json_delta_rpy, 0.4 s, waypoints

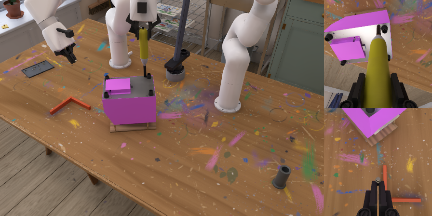R 424 -279 242, 0 60 -80, 100 0 -1, 2. L 298 22 390, 23 13 -96, -50 87 -1, 33. Camera 1132 648 928, -63 -41 -66, -55 84 1

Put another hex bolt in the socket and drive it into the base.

{"right": {"rotation": {"roll": -0.1, "pitch": 0.1, "yaw": 0.0}, "grip": 0.00}, "left": {"position": {"x": 1.4, "y": -0.8, "z": 30.2}, "rotation": {"roll": -0.8, "pitch": -0.1, "yaw": -0.7}, "grip": 0.00}}
